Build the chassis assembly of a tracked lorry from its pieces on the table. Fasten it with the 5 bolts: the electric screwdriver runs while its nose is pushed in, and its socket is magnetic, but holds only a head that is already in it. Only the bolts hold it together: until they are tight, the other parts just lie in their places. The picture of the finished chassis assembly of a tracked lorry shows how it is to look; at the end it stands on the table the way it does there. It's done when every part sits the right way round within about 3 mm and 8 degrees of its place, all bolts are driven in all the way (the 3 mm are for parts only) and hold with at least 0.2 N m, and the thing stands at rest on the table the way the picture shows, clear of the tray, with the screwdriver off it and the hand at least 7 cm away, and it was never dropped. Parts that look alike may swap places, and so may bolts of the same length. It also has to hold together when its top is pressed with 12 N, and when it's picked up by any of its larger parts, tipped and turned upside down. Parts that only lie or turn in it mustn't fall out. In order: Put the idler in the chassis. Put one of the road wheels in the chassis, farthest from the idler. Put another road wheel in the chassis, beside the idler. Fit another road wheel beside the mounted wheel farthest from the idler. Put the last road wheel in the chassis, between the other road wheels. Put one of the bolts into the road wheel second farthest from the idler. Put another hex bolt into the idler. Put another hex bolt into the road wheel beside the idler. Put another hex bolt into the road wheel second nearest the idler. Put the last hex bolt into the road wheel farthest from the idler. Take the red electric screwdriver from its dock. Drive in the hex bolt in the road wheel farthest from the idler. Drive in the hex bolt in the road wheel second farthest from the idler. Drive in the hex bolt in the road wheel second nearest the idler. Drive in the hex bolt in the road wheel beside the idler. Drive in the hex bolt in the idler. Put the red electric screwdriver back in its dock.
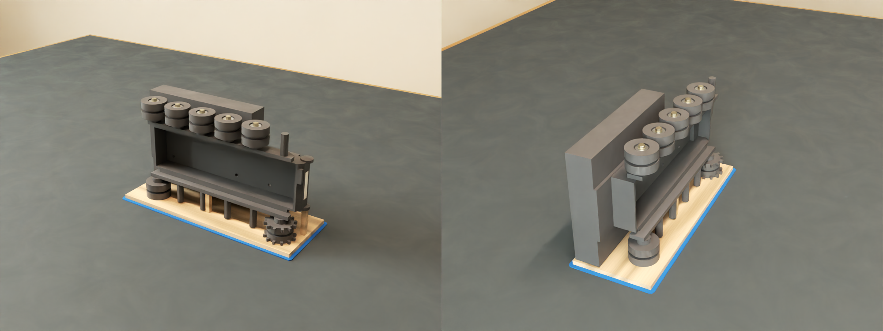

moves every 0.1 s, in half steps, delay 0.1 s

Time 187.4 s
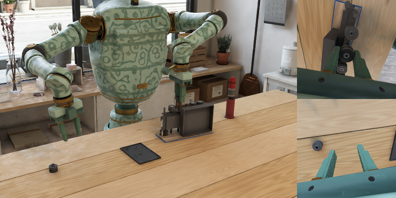C519 R434645557510599507575488565046e391583616 L537632628501600500456500590029e580554682

R443544441487500515500
R457542456491500508500
R472532471
R486520486
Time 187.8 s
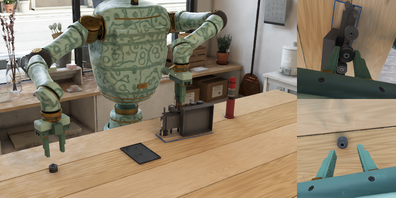C519 R422655545501600500575499566046e397587613 L537632628501600500456500590029e580554682

R493510496
hold
hold
R500498500
